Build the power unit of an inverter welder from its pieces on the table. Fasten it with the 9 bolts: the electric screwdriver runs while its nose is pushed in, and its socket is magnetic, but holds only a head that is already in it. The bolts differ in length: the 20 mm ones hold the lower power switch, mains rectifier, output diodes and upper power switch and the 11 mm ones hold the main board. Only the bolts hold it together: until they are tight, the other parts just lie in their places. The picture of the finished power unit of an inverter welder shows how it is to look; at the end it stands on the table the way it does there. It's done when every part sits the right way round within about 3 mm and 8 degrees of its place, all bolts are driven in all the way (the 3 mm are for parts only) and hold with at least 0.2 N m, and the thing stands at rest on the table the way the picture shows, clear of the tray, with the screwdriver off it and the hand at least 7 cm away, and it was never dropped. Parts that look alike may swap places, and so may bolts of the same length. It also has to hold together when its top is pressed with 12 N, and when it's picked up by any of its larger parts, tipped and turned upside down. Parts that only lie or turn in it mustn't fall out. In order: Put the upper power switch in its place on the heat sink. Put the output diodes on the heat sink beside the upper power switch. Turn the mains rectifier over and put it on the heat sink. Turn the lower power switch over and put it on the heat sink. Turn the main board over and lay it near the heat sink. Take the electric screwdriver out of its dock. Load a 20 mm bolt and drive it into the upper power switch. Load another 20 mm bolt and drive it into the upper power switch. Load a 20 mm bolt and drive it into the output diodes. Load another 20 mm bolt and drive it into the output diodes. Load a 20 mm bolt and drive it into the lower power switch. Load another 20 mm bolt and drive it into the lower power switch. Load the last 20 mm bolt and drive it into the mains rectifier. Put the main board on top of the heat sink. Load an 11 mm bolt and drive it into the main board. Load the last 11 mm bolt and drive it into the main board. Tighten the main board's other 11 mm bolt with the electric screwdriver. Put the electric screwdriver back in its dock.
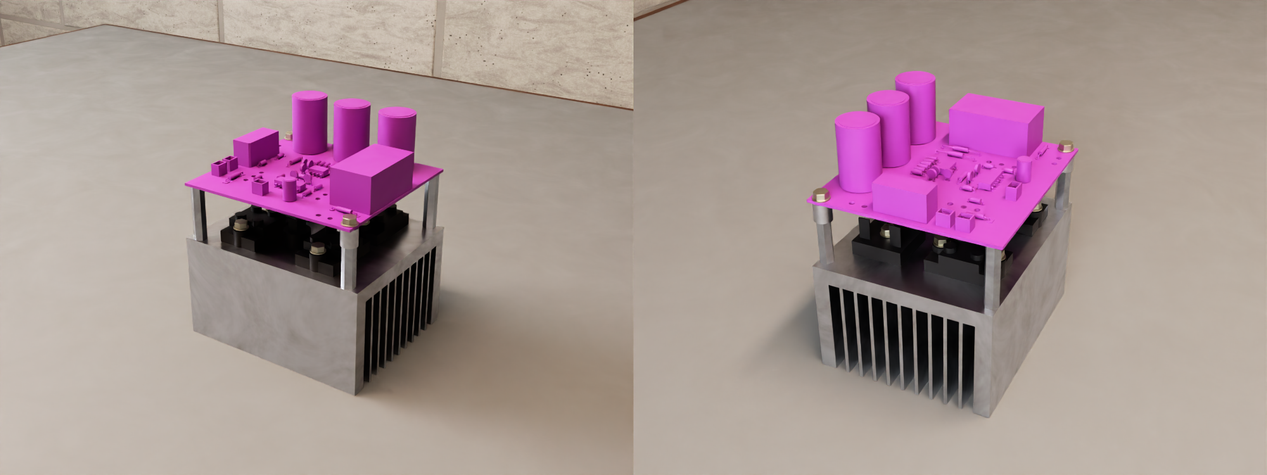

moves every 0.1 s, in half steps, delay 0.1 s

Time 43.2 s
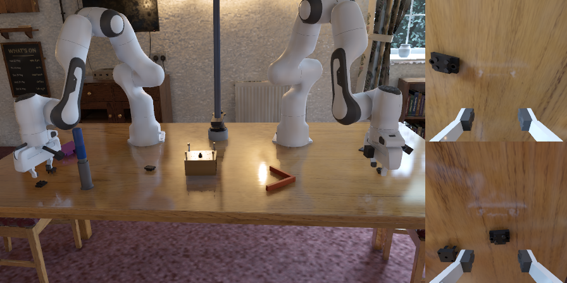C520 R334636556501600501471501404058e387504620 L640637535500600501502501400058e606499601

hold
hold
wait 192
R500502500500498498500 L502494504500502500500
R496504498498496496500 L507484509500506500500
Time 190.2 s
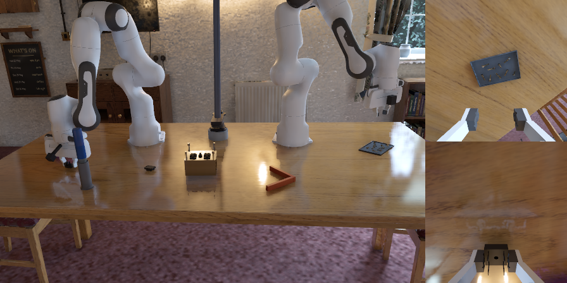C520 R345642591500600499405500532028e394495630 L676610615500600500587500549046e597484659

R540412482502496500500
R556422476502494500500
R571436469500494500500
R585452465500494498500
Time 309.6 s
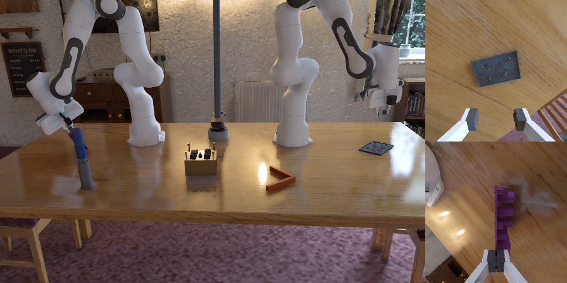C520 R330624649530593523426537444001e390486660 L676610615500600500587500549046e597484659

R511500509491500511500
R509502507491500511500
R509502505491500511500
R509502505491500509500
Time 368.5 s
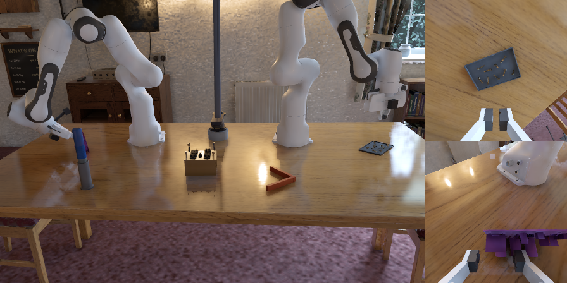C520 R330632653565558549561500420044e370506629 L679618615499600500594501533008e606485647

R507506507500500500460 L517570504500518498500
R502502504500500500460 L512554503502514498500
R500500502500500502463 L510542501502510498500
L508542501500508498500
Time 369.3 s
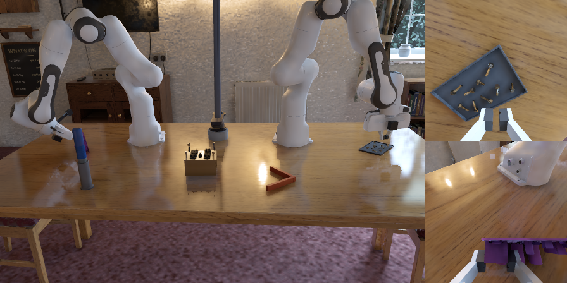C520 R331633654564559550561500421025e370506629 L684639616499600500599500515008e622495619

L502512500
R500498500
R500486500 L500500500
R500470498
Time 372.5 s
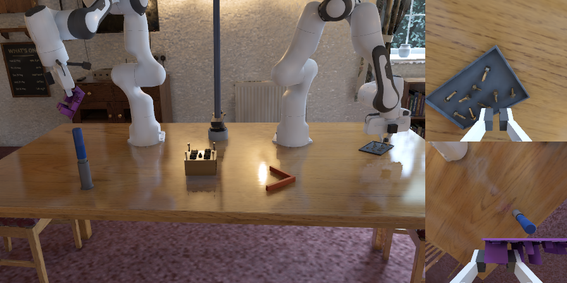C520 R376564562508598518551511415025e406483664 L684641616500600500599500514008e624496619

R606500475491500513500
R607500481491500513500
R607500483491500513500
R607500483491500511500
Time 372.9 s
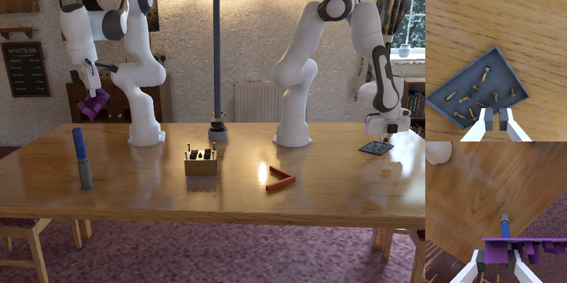C520 R398564558498599512550511414025e409483668 L684641616500600500599500514008e624496619

R607500483493500511500
R607498485491502511500
R609498483491500513500
R609500485491500513500
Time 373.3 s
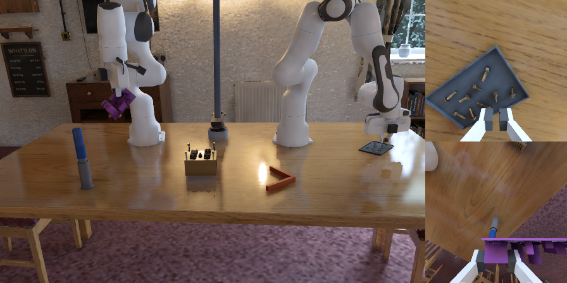C520 R418564555490599507548511413025e412483668 L684641616500600500599500514008e624496619

R609502485493500511500
R607502485491500511500
R607500483491500511500
R609498485491500513500
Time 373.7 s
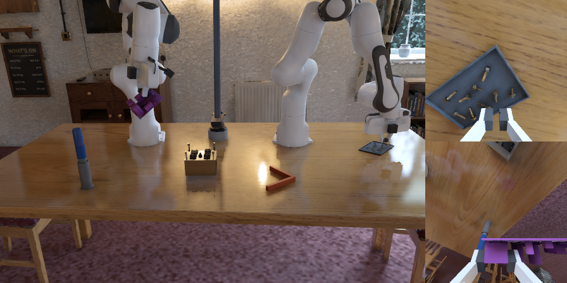C520 R441564552481598501546510412025e416484662 L684641616500600500599500514008e624496619

R609498485493500513500
R609498485491500513500
R607500483491500511500
R607502483491500511500
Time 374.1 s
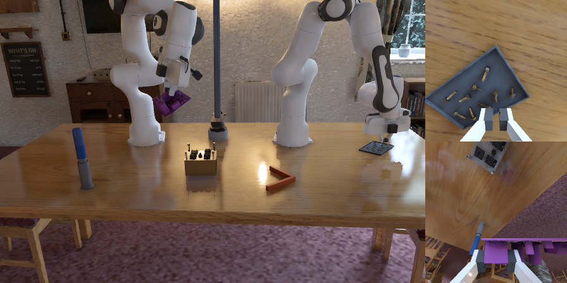C520 R464564548472596496544509411025e421485652 L684641616500600500599500514008e624496619

R605510484491500513500
R605522486491500513500
R597542486489500515500
R585560488489500515500
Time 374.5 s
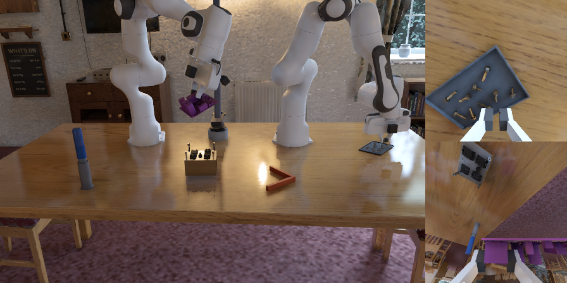C520 R486568545463592490542508410025e429491638 L684641616500600500599500514008e624496619

R569580489489500515500
R551592491489500515500
R536602494489500513500
R528606495489500511500
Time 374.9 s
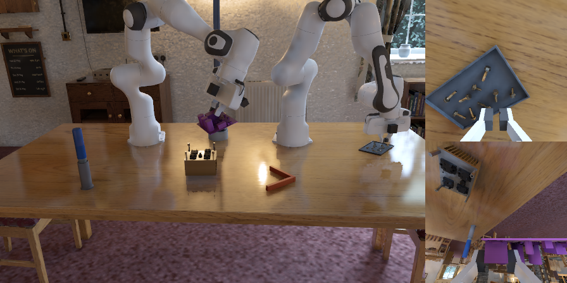C520 R498587543453587484541506409025e438501627 L684641616500600500599500514008e624496619

R524608496491500511500
R524608496491500513500
R524606496491500513500
R526606497491500513500
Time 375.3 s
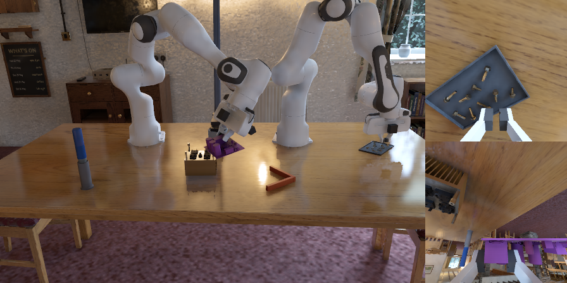C520 R504609542445581480539504408025e448512618 L684641616500600500599500514008e624496619

R524604496491500511500
R524602496491498511500
R520588494491498509500
R516574496493498509500
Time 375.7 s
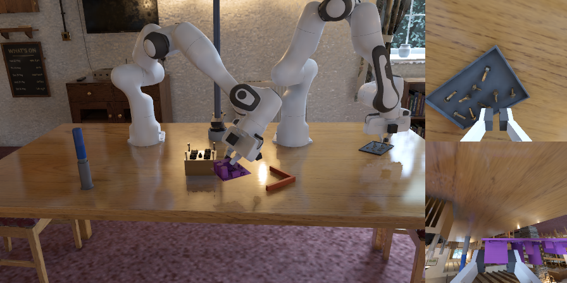C520 R509631542439575475539501408025e458528613 L684641616500600500599500514008e624496618

R510550495495500507500
R506532497496500504500
R504514498
hold
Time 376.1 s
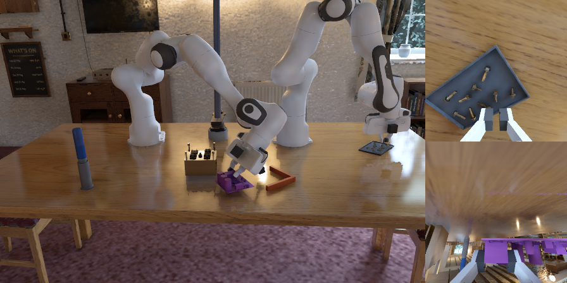C520 R511638541436572473539500408025e462535613 L684641616500600500599500514008e624496619

hold
hold
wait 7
R500506500
R500520500
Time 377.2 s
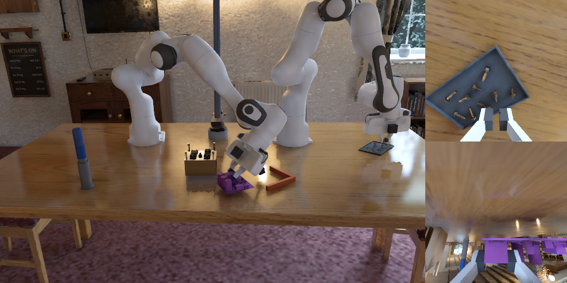C520 R511638541436572473539500408025e462535613 L684641616500600500599500514008e624496619

R498526500
R498524502
R502514500
R502510500
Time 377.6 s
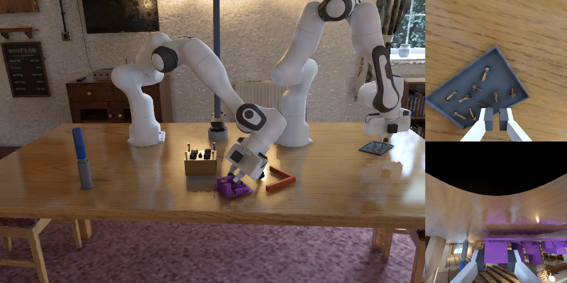C520 R510643541436572473539500408025e463538612 L684641616500600500599500514008e624496619

R500506500
R500506500
hold
hold
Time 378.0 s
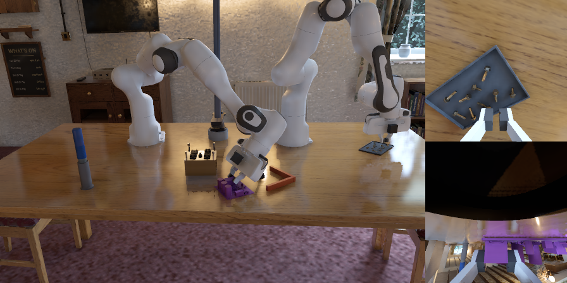C520 R510644541436572473539500408025e463538612 L684641616500600500599500514008e624496619

hold
hold
hold
hold
hold
hold
hold
hold
hold
hold
hold
hold
hold
hold
hold
hold
hold
hold
hold
R500506502
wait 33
R500506502500500500514
R500506502500500500512
hold
hold
R500494498
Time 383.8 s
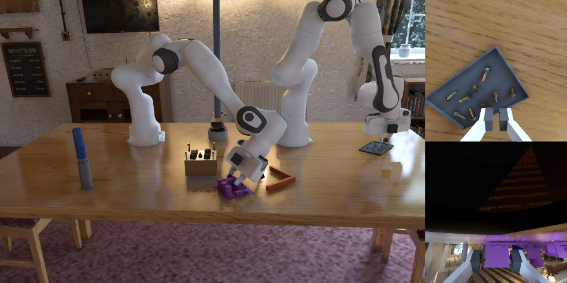C520 R510645541436572473539500408037e463539612 L684641616500600500599500514008e624496619

R500480500
R496460498500500498500
R486436497499502494500
R465422495501504492519
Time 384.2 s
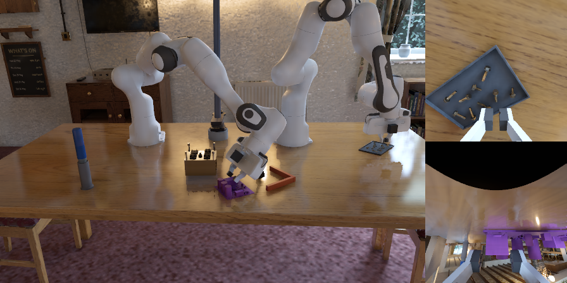C520 R510639541437573473539499408037e460532613 L684641616500600500599500514008e624496619

R441422496501508488500
R419432496500510484500
R405442495500510482500
R401450494502510482500
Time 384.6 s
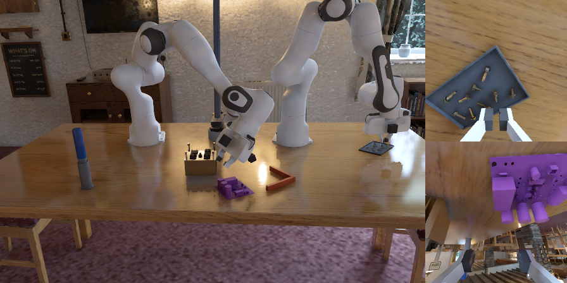C520 R497624540443578475534495406056e447514616 L684641616500600500599500514008e624496619

R399460492502510484500
R397464492502510484500
R397464494502510484500
R397460494502510482500
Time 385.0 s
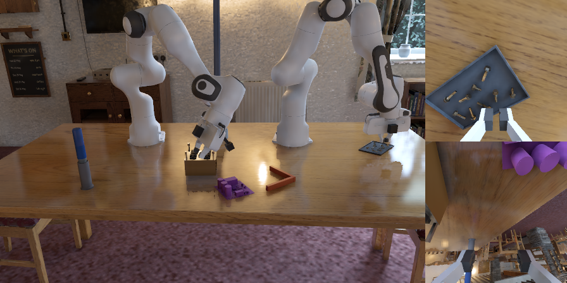C520 R476615539451585479528492404056e433501623 L684641616500600500599500514008e624496619

R397462494504510483500
R397464492504510483500
R399464492502510484500
R399464492502512484500
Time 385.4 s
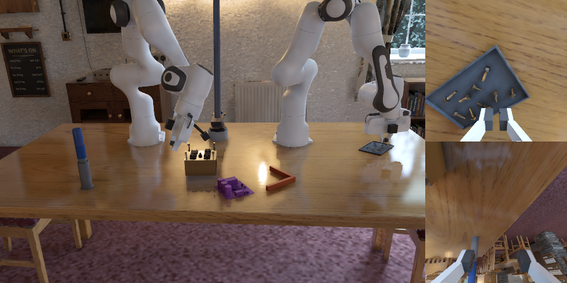C520 R452606537462591483519490402056e422493632 L684641616500600500599500514008e624496619

R401464492504512483500
R399464490504510483500
R399462490503510486500
R399462492503510486500
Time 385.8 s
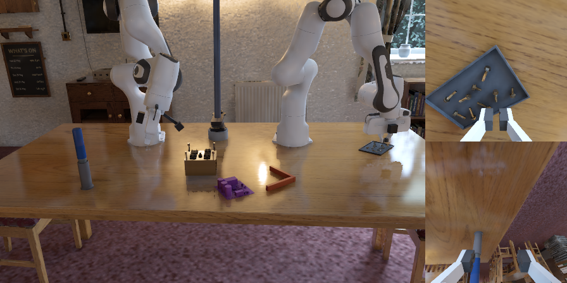C520 R433599536471595488512491401056e415489639 L684641616500600500599500514008e624496619

R399462496505512485500
R397460498505512485500
R402456502503512486500
R404454506502512484500
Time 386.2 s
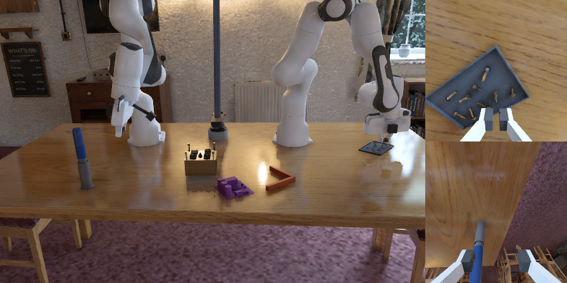C520 R412591535481598492503493400056e411487645 L684641616500600500599500514008e624496619

R409454515504510483500
R410460527507510485500
R411480539507512485500
R418500542505512487500
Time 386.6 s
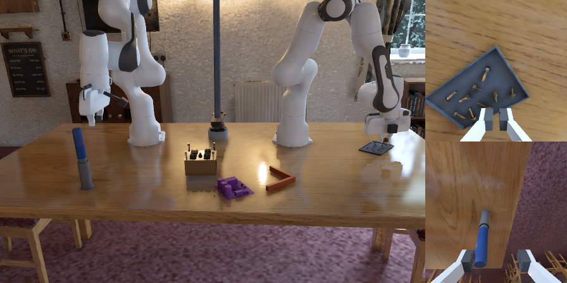C520 R392582539492600496495496400056e408485651 L684641616500600500599500514008e624496619

R429512537505510489500
R446514527503506492500
R464514520503504494500
R479508512
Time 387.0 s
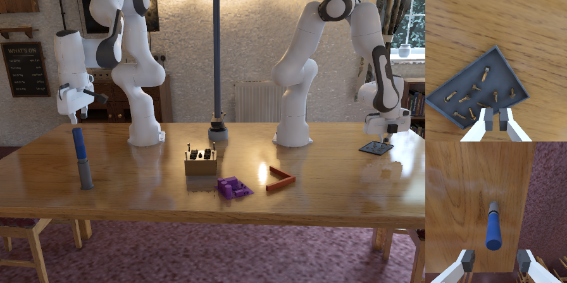C520 R378585546500600499489499401056e406485653 L684641616500600500599500514008e624496619

R490504505
hold
R500500500
hold
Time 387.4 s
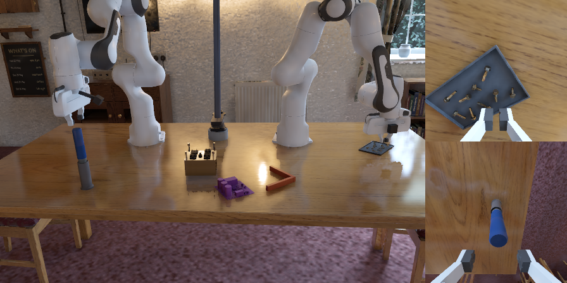C520 R377585547500600500488500401056e406485653 L684641616500600500599500514008e624496619

hold
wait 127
R500508500 L500506500
R498522498 L500514500500496500500
R496538496 L498520500500492500500
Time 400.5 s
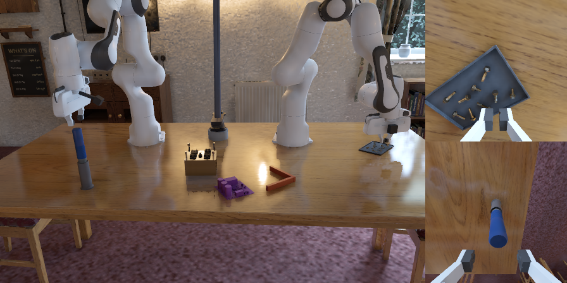C520 R377587547500600500488500401056e406485651 L684642616500600500599500515008e625497618

R496548498 L498520498
R498552500 L498518500
R500550500 L500512500
R500540500 L500508502
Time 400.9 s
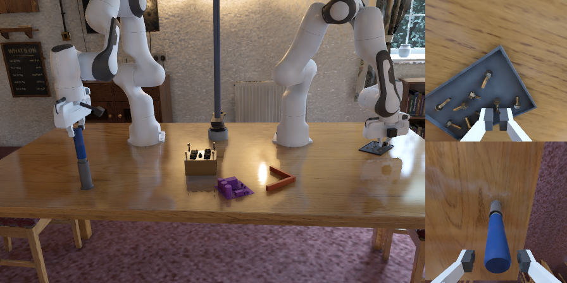C520 R376598547500600500488500401056e404487646 L684646616500600500598500518008e628500616

R500526498 L500506500
R500514498 L500504502
R500508500 L500504502
R500506502 L500502502500500500492
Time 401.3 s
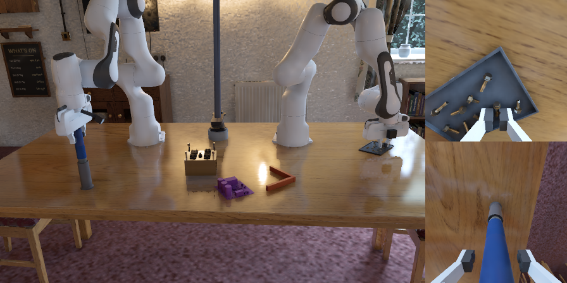C520 R376602547500600500488500401056e404488643 L684647616500600500598500518008e629500616

R500506502
R500504500 L500500500
hold
R500502500500502500460
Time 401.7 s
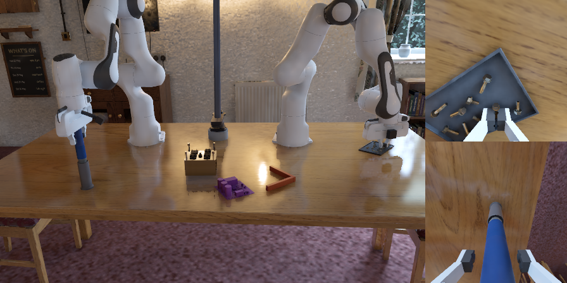C520 R376602547500600500488500401056e404488643 L684647617500600500598500518003e629501616

R500502500500502500460
R502502500500500500460
R502502500500500500460
R500502500500500500466
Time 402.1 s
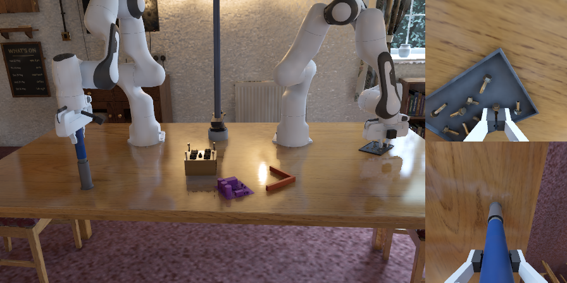C520 R376602547500600500487500401033e404488643 L684647617500600500598500518003e629501616

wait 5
L500500500
L500488500
R500500498 L500474500
R500486498 L502468500
